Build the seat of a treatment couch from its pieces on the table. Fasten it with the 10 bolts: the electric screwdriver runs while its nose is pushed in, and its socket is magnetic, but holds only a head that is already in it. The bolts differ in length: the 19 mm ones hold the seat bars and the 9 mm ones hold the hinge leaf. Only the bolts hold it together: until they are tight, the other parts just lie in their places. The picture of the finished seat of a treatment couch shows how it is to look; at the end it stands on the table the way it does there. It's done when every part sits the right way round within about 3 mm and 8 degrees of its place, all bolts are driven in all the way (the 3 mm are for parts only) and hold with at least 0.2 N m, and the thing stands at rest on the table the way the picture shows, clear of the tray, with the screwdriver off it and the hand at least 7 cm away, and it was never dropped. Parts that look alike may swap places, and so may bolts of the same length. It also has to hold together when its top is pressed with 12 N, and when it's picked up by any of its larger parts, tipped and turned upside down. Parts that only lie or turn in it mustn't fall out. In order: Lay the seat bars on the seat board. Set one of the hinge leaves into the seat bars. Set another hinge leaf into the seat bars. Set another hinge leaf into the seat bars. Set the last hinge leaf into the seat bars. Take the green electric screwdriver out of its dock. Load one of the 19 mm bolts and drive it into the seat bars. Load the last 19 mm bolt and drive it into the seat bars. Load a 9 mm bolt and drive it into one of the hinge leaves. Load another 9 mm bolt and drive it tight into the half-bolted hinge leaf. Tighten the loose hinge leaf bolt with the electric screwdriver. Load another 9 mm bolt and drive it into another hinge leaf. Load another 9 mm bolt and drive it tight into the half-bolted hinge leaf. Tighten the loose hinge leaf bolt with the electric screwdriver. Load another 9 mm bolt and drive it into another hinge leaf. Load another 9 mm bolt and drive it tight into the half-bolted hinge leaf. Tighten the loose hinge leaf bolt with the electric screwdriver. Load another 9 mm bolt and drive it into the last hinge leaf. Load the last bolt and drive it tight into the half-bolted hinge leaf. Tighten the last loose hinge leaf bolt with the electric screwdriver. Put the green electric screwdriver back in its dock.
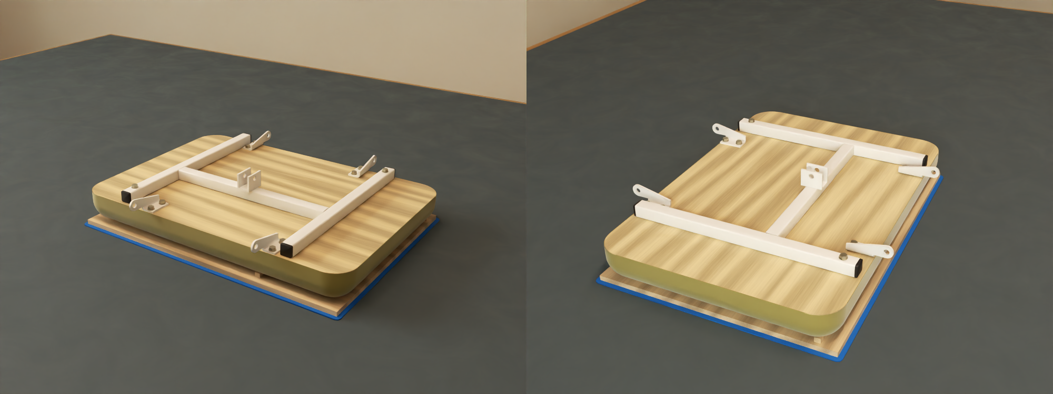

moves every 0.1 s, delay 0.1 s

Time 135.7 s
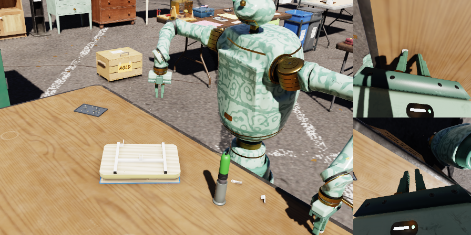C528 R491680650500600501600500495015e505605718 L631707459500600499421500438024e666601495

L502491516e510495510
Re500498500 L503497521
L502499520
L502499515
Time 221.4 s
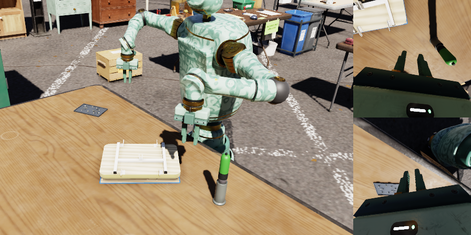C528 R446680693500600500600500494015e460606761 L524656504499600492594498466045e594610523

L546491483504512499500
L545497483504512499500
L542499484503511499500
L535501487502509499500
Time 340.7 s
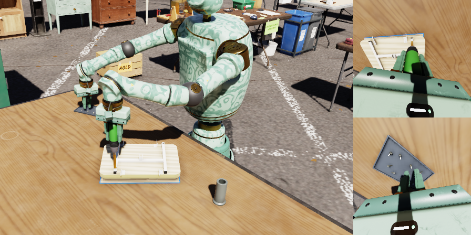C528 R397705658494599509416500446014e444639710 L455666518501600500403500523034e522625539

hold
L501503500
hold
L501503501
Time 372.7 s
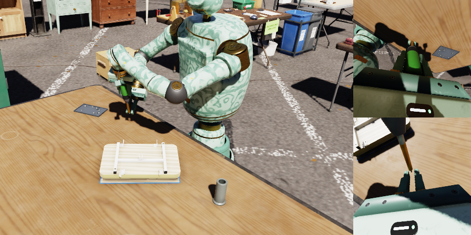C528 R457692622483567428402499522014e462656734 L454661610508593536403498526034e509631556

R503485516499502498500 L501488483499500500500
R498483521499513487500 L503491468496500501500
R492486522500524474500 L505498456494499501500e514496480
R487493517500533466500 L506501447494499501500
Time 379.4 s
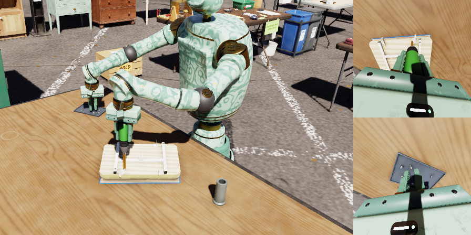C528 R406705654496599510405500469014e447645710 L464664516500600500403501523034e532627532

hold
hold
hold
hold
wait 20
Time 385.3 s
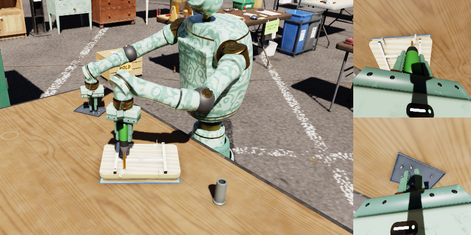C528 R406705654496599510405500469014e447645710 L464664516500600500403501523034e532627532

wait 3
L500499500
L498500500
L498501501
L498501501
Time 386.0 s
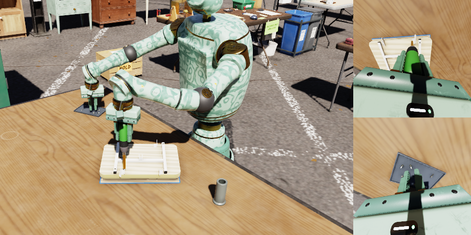C528 R406705654496599510405500469014e447645710 L464664516501600500403501523034e532627533

L500501501
L501501501
L501501500
hold
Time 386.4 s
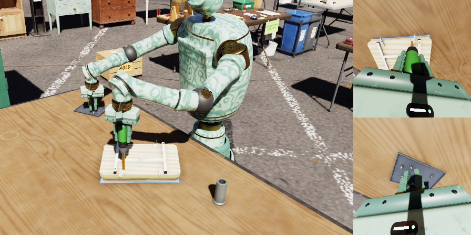C528 R406705654496599510405500469014e447645710 L463665516500600500403501523034e531628533

hold
hold
L501499501
L501500500
L501500500
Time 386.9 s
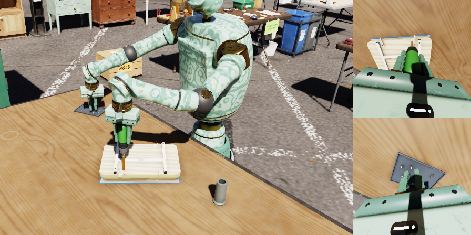C528 R406705654496599510405500469014e447645710 L463666516500600500403501523034e531628533

hold
L501499501
L501500501
hold
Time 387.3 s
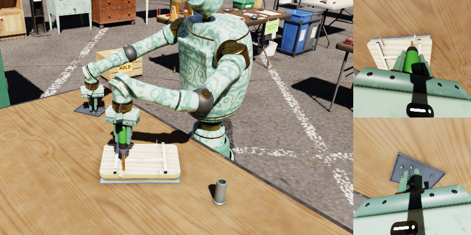C528 R406705654496599510405500469014e447645710 L464666516500600500403501523034e532628533

L501499501
L502499501
L502500500
hold
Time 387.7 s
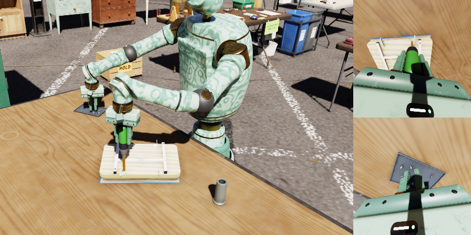C528 R406705654496599510405500469014e447645710 L464667516500600499403501523034e532629533

hold
L500499501
hold
hold
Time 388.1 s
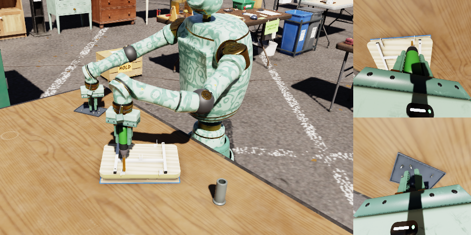C528 R406705654496599510405500469014e447645710 L464667516500600499403501523034e532629533

L501500501
hold
L501498500
hold
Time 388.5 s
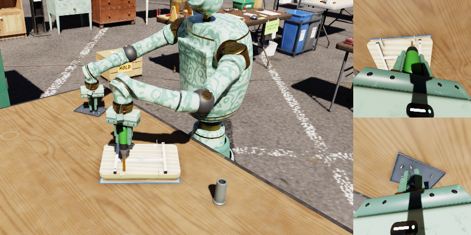C528 R406705654496599510405500469014e447645710 L464667516500600499403501523034e532629533

hold
L500498501
hold
hold
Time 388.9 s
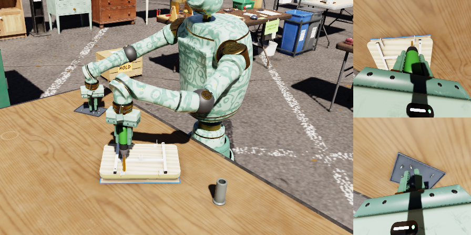C528 R406705654496599510405500469014e447645710 L464667516500600500403501523034e532629533

hold
hold
hold
hold
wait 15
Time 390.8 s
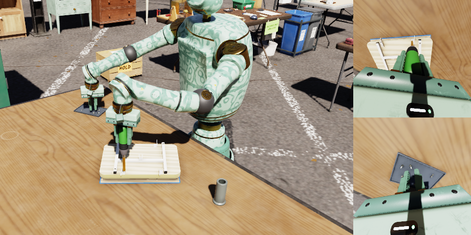C528 R406705654496599510405500469014e447645710 L464667516500600500403501523034e532629533

hold
hold
hold
hold
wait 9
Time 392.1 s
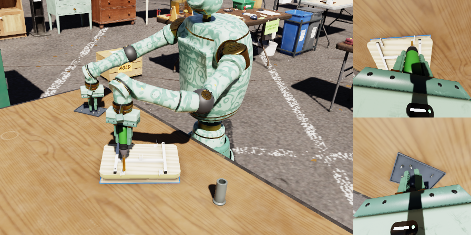C528 R406705654496599510405500469014e447645710 L464667516500600500403501523034e532629533

hold
hold
hold
hold
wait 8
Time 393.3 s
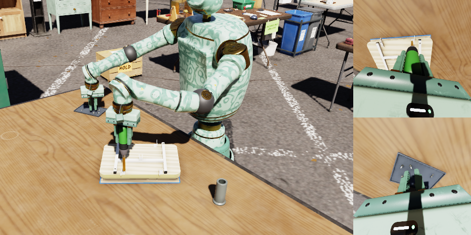C528 R406705654496599510405500469014e447645710 L464667516500600500403501523034e532629533

hold
hold
hold
hold
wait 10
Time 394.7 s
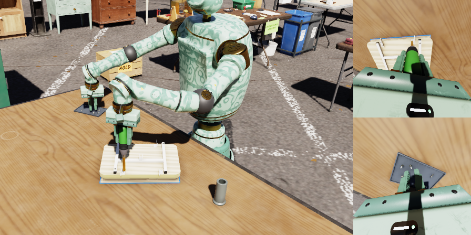C528 R406705654496599510405500469014e447645710 L464667516500600500403501523034e532629533

hold
hold
hold
hold
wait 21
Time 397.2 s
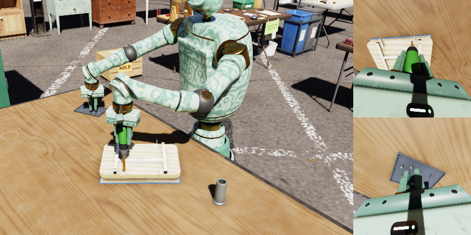C528 R406705654496599510405500469014e447645710 L464667516500600500403501523034e532629533

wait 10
L501497500
L501496500
L501495500
L500495501
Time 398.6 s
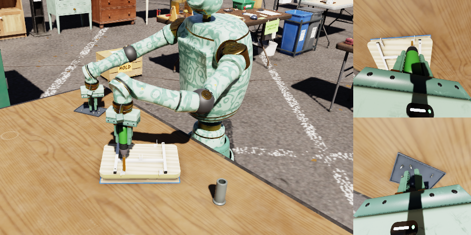C528 R406705654496599510405500469014e447645710 L464667516500600500403501523034e532629533

hold
hold
hold
hold
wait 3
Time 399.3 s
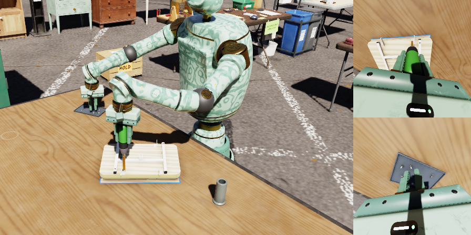C528 R406705654496599510405500469014e447645710 L464666516500600500403501523034e532628533

L501498500
hold
hold
hold
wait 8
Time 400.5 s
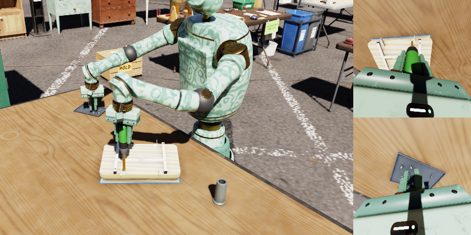C528 R406705654496599510405500469014e447645710 L464666516500600500403501523034e532628533

hold
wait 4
L500498499
L500498498
L500499497
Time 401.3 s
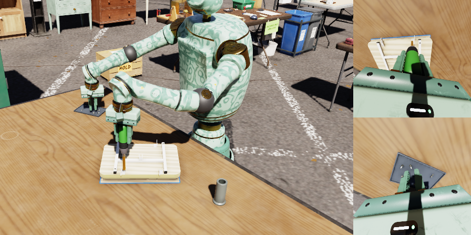C528 R406705654496599510405500469014e447645710 L464666516501600500403501523034e532628533

L500499497
L500500499
L500500500
hold
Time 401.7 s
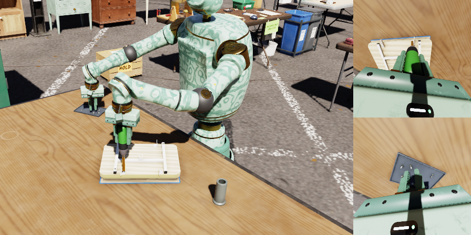C528 R406705654496599510405500469014e447645710 L464666515501600500403501523034e531628533

L501499500
L501500500
hold
hold
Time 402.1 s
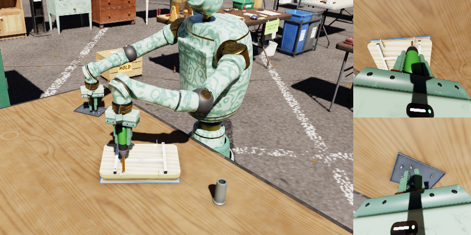C528 R406705654496599510405500469014e447645710 L464667515500600500403501523034e531628533

L500499501
hold
hold
L501499500
hold
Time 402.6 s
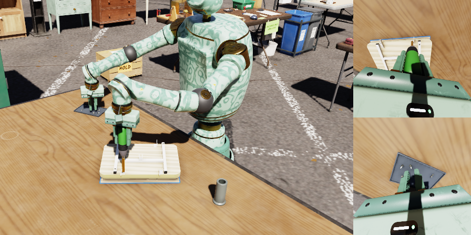C528 R406705654496599510405500469014e447645710 L463667515500600500403501523034e531629533

hold
hold
L501500501
L502500501
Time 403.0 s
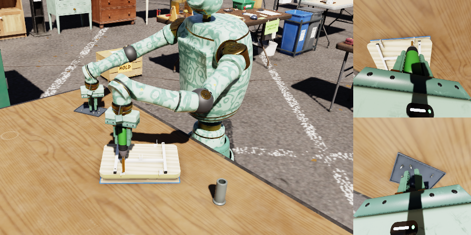C528 R406705654496599510405500469014e447645710 L464667515500600500403500523034e531629533

L502500501
L501500501
hold
hold
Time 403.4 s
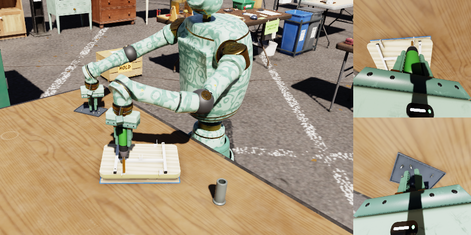C528 R406705654496599510405500469014e447645710 L464668515500600500403501523034e532629533

L500499500
hold
hold
L501499501
hold
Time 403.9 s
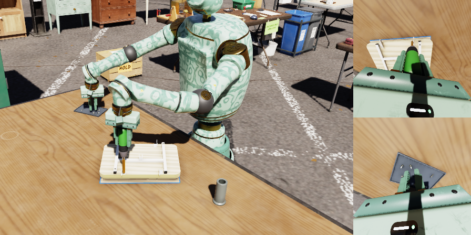C528 R406705654496599510405500469014e447645710 L464669515501600500403501523034e532629534

L501500500
hold
L500498500
hold
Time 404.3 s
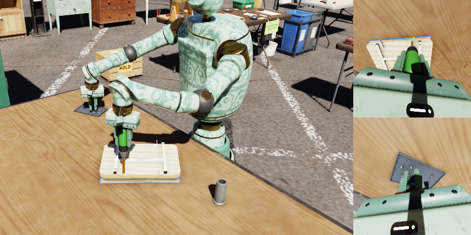C528 R406705654496599510405500469014e447645710 L464669515500600500403500523034e532629533

hold
hold
hold
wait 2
L501499500
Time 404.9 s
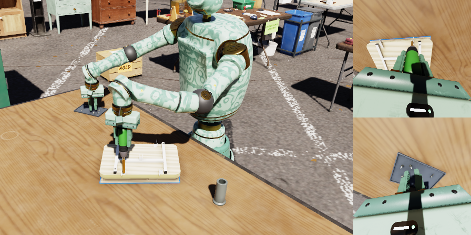C528 R406705654496599510405500469014e447645710 L464668515501600500403501523034e532629533

L501500500
L501501500
L501502501
L501503501
L500503500
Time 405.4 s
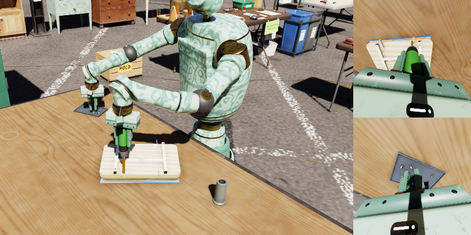C528 R406705654496599510405500469014e447645710 L464669515500600499403500523034e532630533

L500503500
L500503500
L501503500
hold
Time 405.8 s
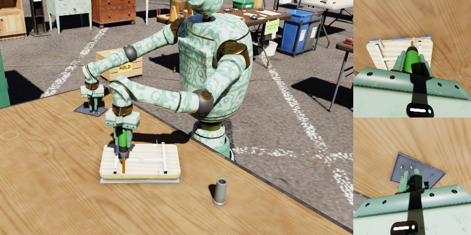C528 R406705654496599510405500469014e447645710 L464669515500600500403501523034e532630534

hold
L501503501
hold
L500503501
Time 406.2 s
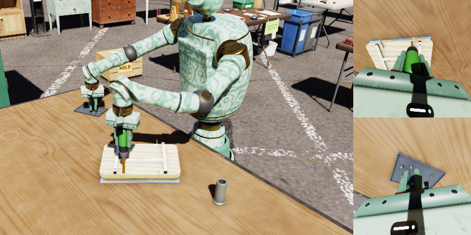C528 R406705654496599510405500469014e447645710 L464669515500600499403500523034e532630534

L500503500
hold
L500502499
hold
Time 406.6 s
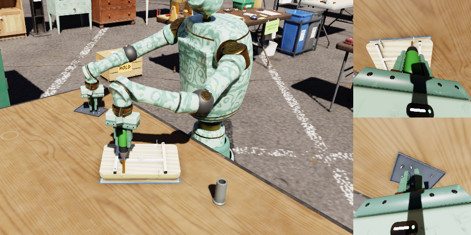C528 R406705654496599510405500469014e447645710 L464669515500600499403501523034e532630534

L501502500
hold
hold
hold
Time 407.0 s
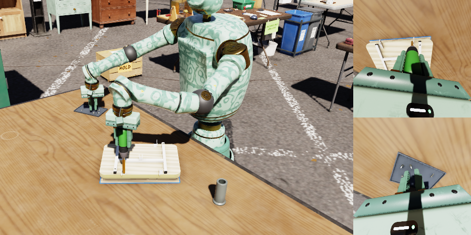C528 R406705654496599510405500469014e447645710 L464669515500600500403500523034e532630534

L500502501
hold
L500502500
hold
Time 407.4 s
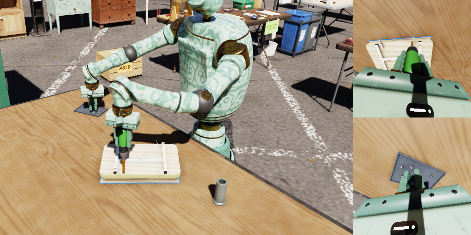C528 R406705654496599510405500469014e447645710 L464669515500600499403501523034e532630534

hold
hold
hold
hold
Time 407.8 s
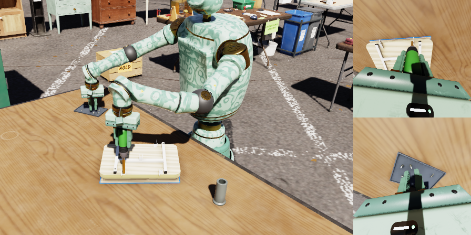C528 R406705654496599510405500469014e447645710 L464669515501600500403501523034e532630534

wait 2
L501499500
L501493500
L501489502
L502486506
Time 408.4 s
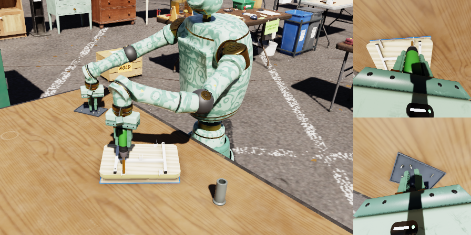C528 R406705654496599510405500469014e447645710 L464669515501600500403501523034e532629533

L503490507
L502496504
L501498501
hold
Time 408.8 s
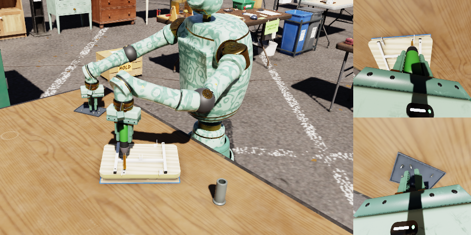C528 R406705654496599510405500469014e447645710 L464665517500600499403500523034e533628532

hold
hold
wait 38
R501500500500500500497
R501501500500500500507
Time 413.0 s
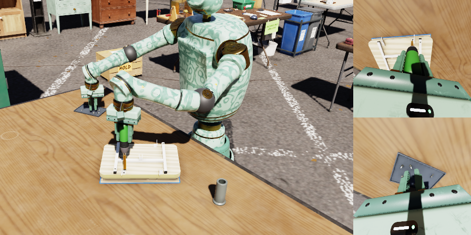C528 R406705654496599510405500469014e447645710 L464665517500600500403501523034e533628532

R501504500
R500505500
R500505500
R501504500
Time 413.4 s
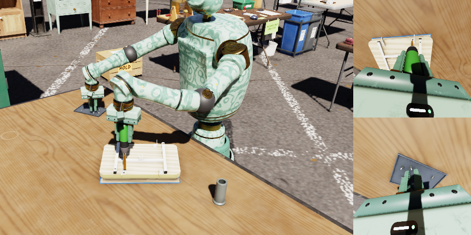C528 R406707654496599510405500469011e447645709 L464665517500600500403501523034e533628532

R501503500
R501502501
R500502501
hold
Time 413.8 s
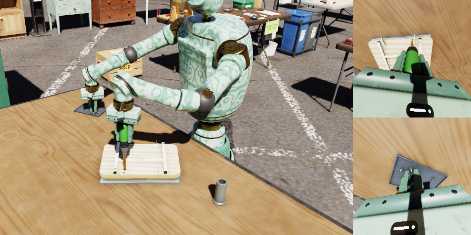C528 R406708654496599510405500469011e448646709 L464665517500600500403501523034e533628532

R501501500
R501501500
hold
R500500500
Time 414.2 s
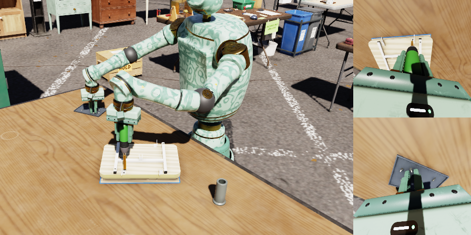C528 R406709654496599510405500469011e448647709 L464665517500600500403501523034e533628532

hold
R500501500
R500499500
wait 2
R501500501
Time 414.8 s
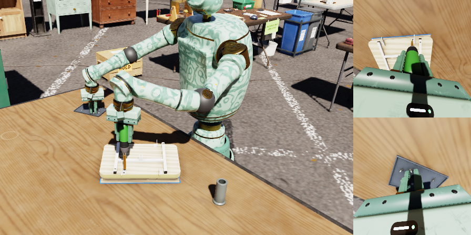C528 R406709654496599510405500469011e448646708 L464665517500600500403501523034e533628532

hold
hold
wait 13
R500499501500500500497
hold
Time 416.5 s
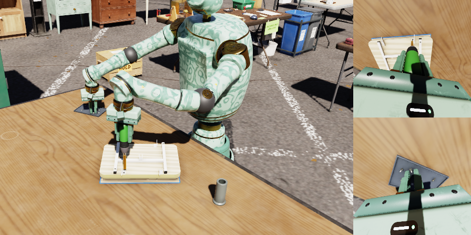C528 R406709654496599510405500469010e448647709 L464665517500600500403501523034e533628532

R500499500500500500497
hold
hold
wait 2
R501500500500500500509
